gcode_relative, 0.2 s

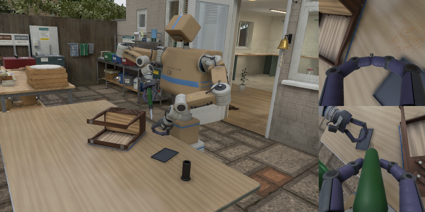R 299 7 260, 29 62 -73, 51 -74 -43, 23, tips 0 -21 145, 0 19 146. L 354 177 102, -2 -66 -75, -81 45 -38, 0, tips 0 7 130, 0 -6 130. Base. Camera 1124 1257 654, -56 -78 -28, -82 57 4

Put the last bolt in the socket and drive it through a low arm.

T1 G91 G1 X0.2 Y25.3 Z-16.0 A1.2 B-3.3 C4.5 S7.7
T2 G91 G1 X2.3 Y-4.5 Z4.1 A-1.3 B8.5 C9.9 S0.3
